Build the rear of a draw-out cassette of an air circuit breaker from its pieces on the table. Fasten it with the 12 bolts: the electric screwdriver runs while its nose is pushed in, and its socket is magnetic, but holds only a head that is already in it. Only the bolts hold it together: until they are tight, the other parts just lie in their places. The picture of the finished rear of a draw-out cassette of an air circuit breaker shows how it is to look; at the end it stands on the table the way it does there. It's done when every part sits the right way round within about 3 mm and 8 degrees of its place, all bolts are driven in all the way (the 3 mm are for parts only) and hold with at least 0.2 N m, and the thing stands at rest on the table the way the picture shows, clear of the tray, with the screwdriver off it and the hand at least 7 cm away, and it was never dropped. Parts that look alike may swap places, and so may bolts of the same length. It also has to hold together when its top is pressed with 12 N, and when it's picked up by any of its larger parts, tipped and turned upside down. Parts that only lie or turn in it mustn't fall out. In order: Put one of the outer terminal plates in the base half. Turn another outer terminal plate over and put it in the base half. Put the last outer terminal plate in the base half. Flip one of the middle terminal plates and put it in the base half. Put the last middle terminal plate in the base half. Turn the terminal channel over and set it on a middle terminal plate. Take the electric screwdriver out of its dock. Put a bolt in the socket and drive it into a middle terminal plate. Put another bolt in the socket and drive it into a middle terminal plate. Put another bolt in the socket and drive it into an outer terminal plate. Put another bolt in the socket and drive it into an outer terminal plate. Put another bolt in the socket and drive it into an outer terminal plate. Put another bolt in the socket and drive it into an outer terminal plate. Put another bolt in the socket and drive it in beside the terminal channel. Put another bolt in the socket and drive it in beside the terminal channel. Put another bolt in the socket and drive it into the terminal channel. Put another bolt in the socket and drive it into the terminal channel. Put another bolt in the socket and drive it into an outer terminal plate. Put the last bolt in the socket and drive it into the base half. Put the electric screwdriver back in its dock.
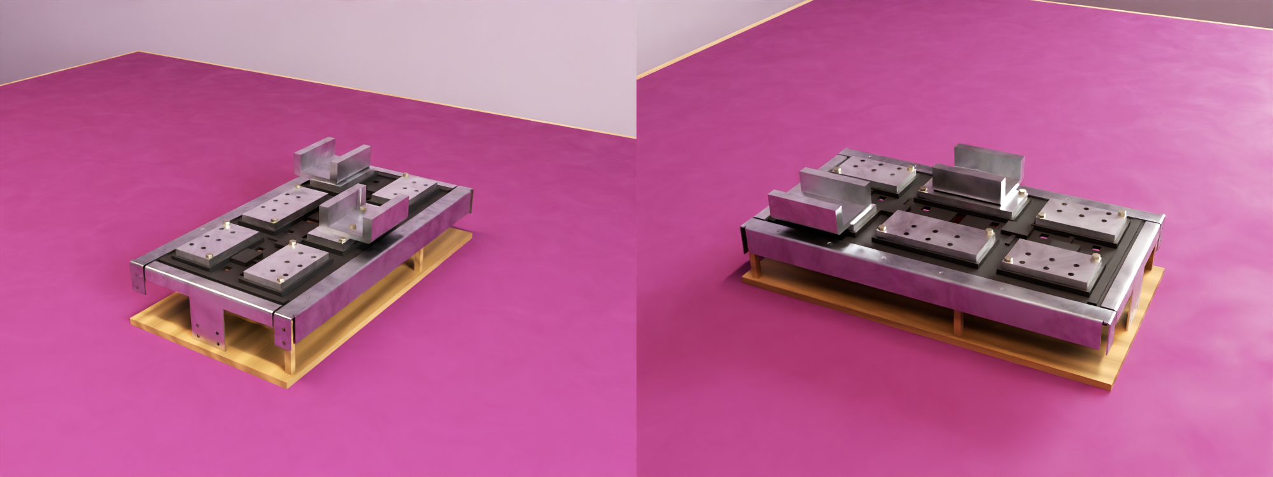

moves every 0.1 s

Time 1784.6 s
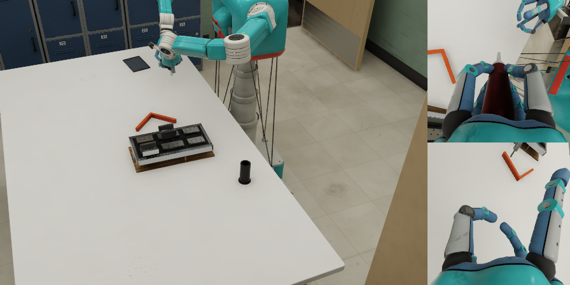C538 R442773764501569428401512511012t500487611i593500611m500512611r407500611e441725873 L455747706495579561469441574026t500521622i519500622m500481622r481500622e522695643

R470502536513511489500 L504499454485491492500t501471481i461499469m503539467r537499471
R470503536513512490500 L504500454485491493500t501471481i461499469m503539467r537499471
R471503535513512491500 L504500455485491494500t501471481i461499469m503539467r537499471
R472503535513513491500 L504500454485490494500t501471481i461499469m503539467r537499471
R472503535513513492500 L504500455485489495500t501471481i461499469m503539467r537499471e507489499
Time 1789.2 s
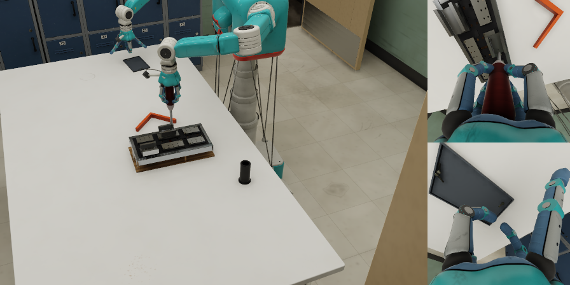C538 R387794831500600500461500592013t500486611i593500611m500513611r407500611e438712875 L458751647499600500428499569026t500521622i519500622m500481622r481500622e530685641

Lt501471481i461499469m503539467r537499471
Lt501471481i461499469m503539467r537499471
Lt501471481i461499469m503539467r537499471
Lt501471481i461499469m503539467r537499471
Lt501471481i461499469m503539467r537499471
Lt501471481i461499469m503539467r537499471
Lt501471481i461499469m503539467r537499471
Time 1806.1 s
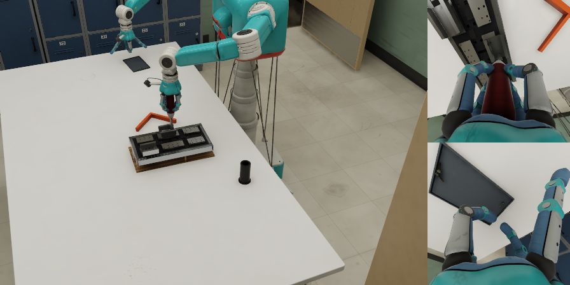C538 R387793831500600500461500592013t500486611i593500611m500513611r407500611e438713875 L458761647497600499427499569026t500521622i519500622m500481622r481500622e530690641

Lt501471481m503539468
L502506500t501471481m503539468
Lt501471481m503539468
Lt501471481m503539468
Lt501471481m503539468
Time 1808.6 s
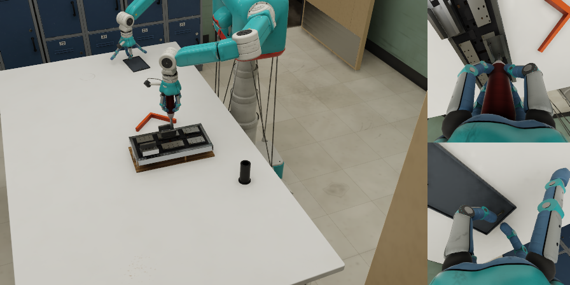C538 R387802831498600504458496590013t500486611i593500611m500513611r407500611e438718871 L458761647497600499428499569026t500521622i519500622m500481622r481500621e530690641

R500509500 Lt501471481m504538469
R500505500 Lt501471481m504538469
R500503499500499500500 Lt501471481m504538469
Lt501471481m504538469
Lt501471481m504538469
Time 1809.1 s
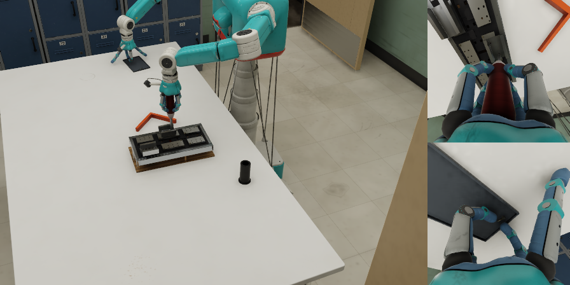C538 R387806831497600505457495590013t500486611i593500611m500513611r407500611e438720869 L458761647497600499428499569026t500521622i519500622m500481622r481500621e530690641

R500499500 Lt501471481m504538469
Lt501471481m504538469
Lt501471481m504538469
Lt501471481m504538469
Lt501471481m504538469
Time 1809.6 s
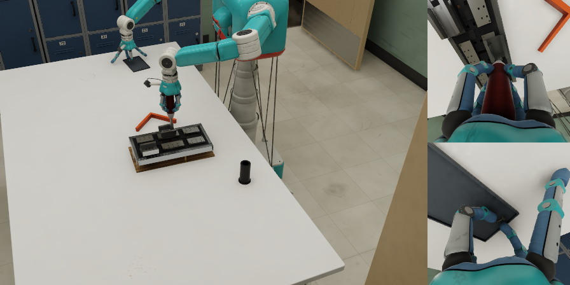C538 R387806831497600505457495590013t500486611i593500611m500513611r407500611e438720869 L458761647497600499428499569026t500521622i519500622m500481622r481500621e530690641

Lt501471481m504538469
Lt501471481m504538469
R500499499 Lt501471481m504538469
R500500499 Lt501471481m504538469r535500474
R501501500 Lt501471481m504538469
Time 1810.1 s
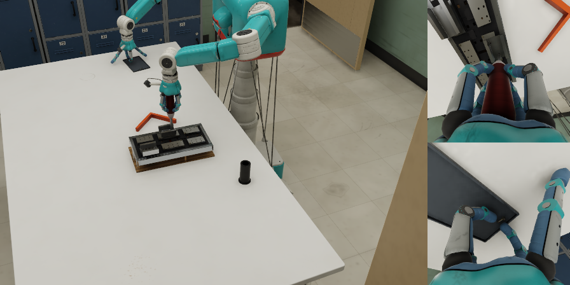C538 R387806830497600505457495590013t500486611i593500611m500512610r407500611e438720869 L458761647497600499428499569026t500521622i519500622m500481622r481500621e530690641

R501502500m500501501 Lt501471481m504538469
Lt501471481m504538469
Lt501471480i461500468m504538469
R501501498t500503498i502500498m500498499r498500498 Lm504538469
R502502497t500506497i499500500m500494497r501500500 Lt501471481m504538469
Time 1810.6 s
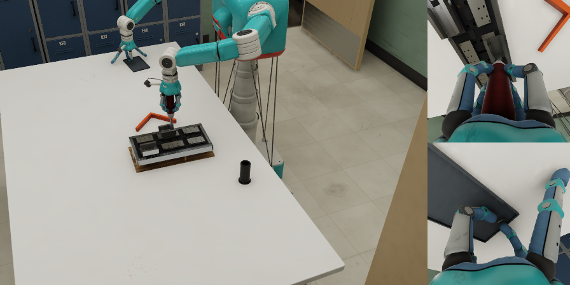C538 R387807831497600505457494590011t500487610i593500611m500512609r407500611e438720869 L458761647497600499428499569026t500521622i519500622m500481622r481500621e529690641

R502501496t500509494i498500502m500488492r503500502 Lt501471481i461500469m504538469
R502500497t500509494i496500503m500487491r504500503 Lt501471481m504538469
Rt500506497i496500503m500491495r504500503 L502507499t501471481m504538469
Rt500495505i504500496m500507507r495500496 Lt501471481m504538469
Rm500507506r494500495 Lt501471481m504538469
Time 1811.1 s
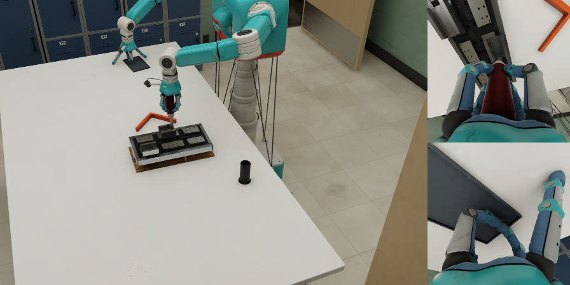C538 R387807830497600505457495590000t500494608i590500613m500504606r410500614e438721868 L458761647497600499428498569026t500521622i519500622m500481621r481500621e529690641

Ri505500496 Lt501471481m504538469
Ri505500496m500507505r495500496 Lt501471481m504538469
Rt500498501m500507505 Lt501471481m504538469
Rt500498501i501500499m500508505r498500498 Lt501471481m504538469
Rm500508506 Lt501471481m504538469
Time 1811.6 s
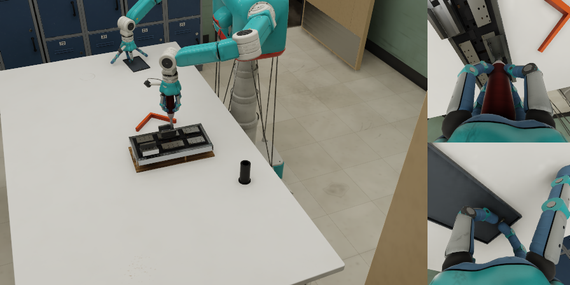C538 R387807829497600504457495590007t500489611i597500608m500509609r404500609e438720868 L458761647497600499428498569026t500521622i519500622m500481621r481500621e529690641

Rt500498501 Lt501471481m504538469
Rm500504504 Lt501471480m504538469
Rt500498502m500504503 Lt501471480m504538469
Lt501471480m504538469
Lt501471480m504538469
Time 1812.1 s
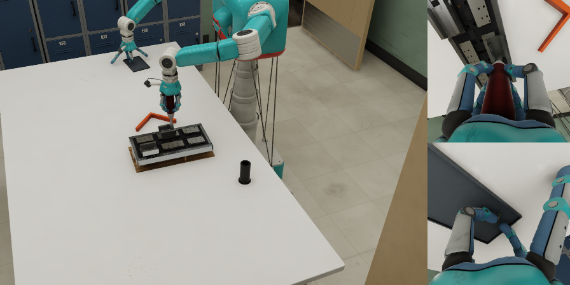C538 R388807829497600505457495590009t500488611i597500608m500511611r404500608e438720868 L458761647497600499428498569026t500521622i519500622m500481621r481500621e529690641

Rm500505503 Lt501471480m504538469
Lt501471480m504538469
Lt501471480m504538469
Lt501471480m504538469
Lt501471480m504538469
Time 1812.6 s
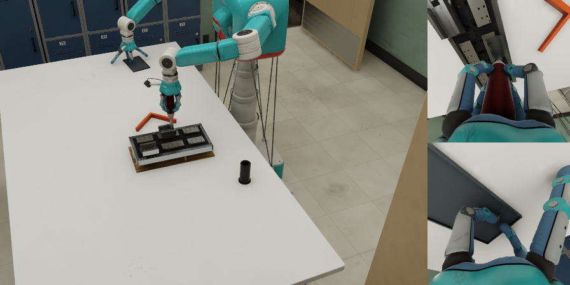C538 R388807829497600504457495590009t500489611i597500608m500511611r404500608e438720868 L458761647497600499428498569026t500521622i519500622m500481621r481500621e529690641

Lt501471480m504538469
Lt501471480m504538469
Lt501471480m504538469
Rt500498502 Lt501471480m504538469
Lt501471480m504538469
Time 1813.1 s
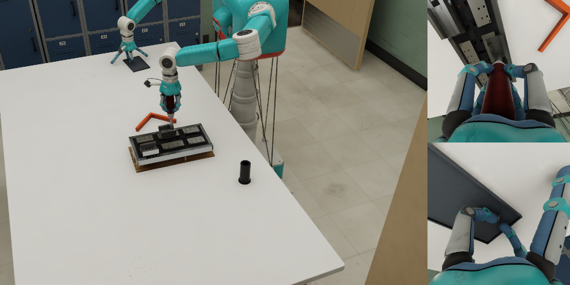C538 R388807829497600504457495590009t500489611i597500608m500511611r404500608e438720868 L458761647497600499428498569026t500521622i519500622m500481621r481500621e529690641

Lt501471480m504538469
Lt501471480m504538469
Lt501471480m504538469
Lt501471480m504538469
Lt501471480m504538469
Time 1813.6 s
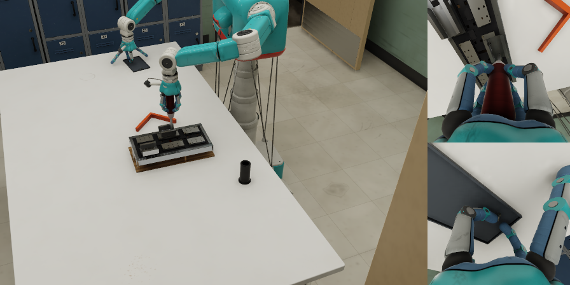C538 R388807829497600504457495590009t500489611i597500608m500511611r404500608e438720868 L458761647497600499428498569026t500521622i519500622m500481621r481500621e529690641

Rm500505503 Lt501471480m504538469
Rm500505504 Lt501471480m504538469
Lt501471480m504538469
Lt501471480i461500468m504538469
Rt500498502 Lt501471480m504538469
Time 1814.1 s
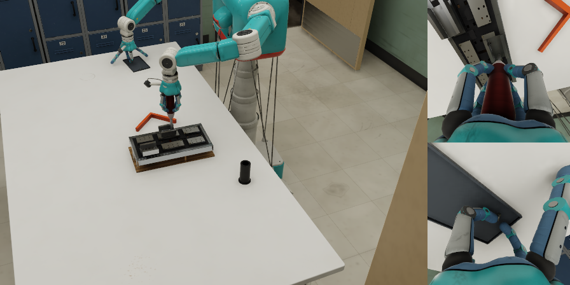C538 R388807829497600504457495590009t500488611i597500608m500511611r404500608e438720868 L458761647497600499428498569026t500521622i519500622m500481621r481500621e529690641

Lt501471480m504538469
Lt501471481i461500469m504538470
Lt501471480m504538469
Rm500506503 Lt501471480m504538469
Lt501471480m504538469
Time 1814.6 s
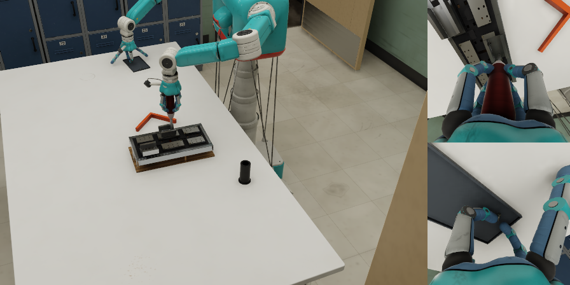C538 R388807829497600505457495590009t500489611i597500608m500511611r404500608e438720868 L458761647497600499428498569026t500521622i519500622m500481621r481500621e529690641

Lt501471480m504538469
Lt501471480m504538469
Lt501471480m504538469
Lt501471480m504538469
Rm500505503 Lt501471480m504538469
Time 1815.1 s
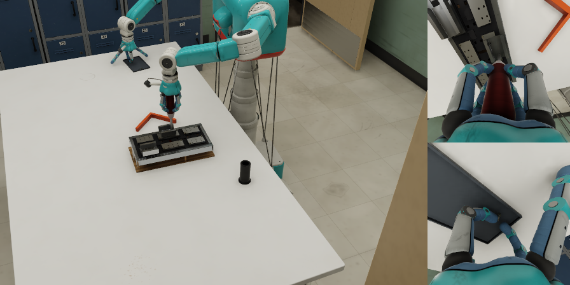C538 R388807829497600504457495590010t500489611i597500608m500512611r404500608e438720868 L458761647497600499428498569026t500521622i519500622m500481621r481500621e529690641

Lt501471480m504538469
Lt501471480m504538469
Lt501471480m504538469
Lt501471480m504538469
Lt501471480m504538469
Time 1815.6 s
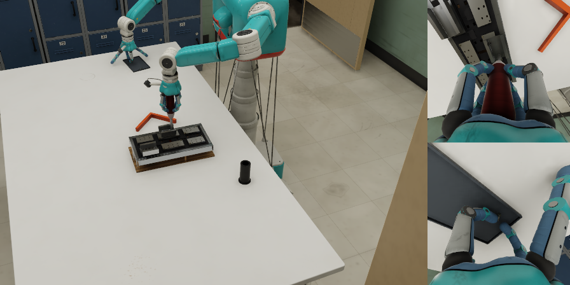C538 R388807829497600504457495590009t500489611i597500608m500512611r404500608e438720868 L458761647497600499428498569026t500521622i519500622m500481621r481500621e529690641

Lt501471480m504538469
Lt501471480m504538469
Lt501471480m504538469
Rt500504501m500497501 Lt501471480m504538469
R499502501t500505500m500496500 Lt501471480m504538469
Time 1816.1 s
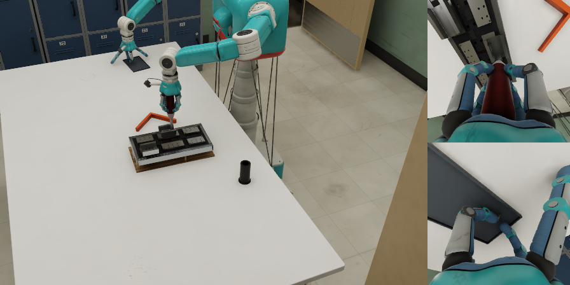C538 R388807829497600504457495590009t500489611i597500608m500511611r404500608e438720868 L458761647497600499428498569026t500521622i519500622m500481621r481500621e529690641

Rt500505500m500495500 Lt501471480m504538469
Rt500505500m500495500 Lt501471480m504538469
R501502500m500496500 Lt501471480m504538469
Rt500504497i499500501m500494495r501500501 Lt501471480m504538470
Rt500511491i496500504m500483485r505500504 Lt501471480m504538470
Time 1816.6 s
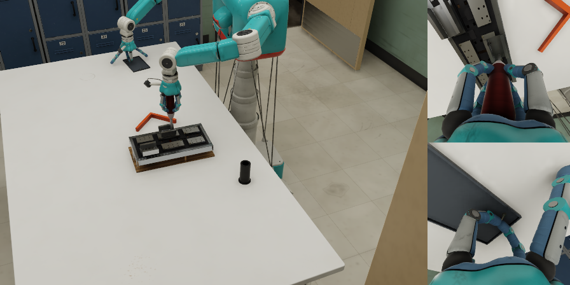C538 R387807829497600504457495590000t500496611i597500608m500506611r404500608e438721868 L458761647497600499428498569026t500521622i519500622m500481622r481500621e529690641

Rt500516484i495500504m500476474 Lt501471480i461501468m504538470
Rt500517483i495500504m500475473r505500504 Lt501471480m504538470
Ri495500504r505500504 Lt501471480m504538469
Rt500516484i495500504m500476474r505500504 Lt501471481m504538470
Ri495500504r506500504 Lt501471481m504538470
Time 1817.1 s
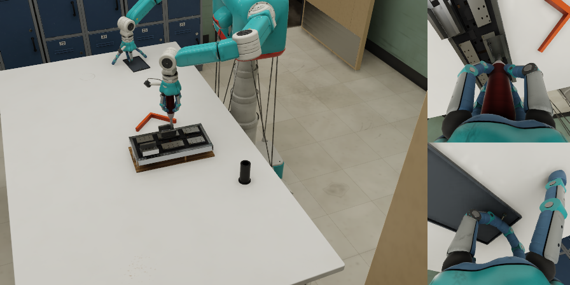C538 R387807829497600505457494590000t500497609i590500614m500505610r410500613e438721868 L458761647497600499428498569026t500521622i519500622m500481622r481500621e529690641

R500500500i494500504 Lt501471481m504538470
R500499500r506500504 Lm504538470
R500496501 Lm504538470
R501493501i494500504r506500504 L502506500m504538470
R500491500i494500504r506500504 Lm504538470
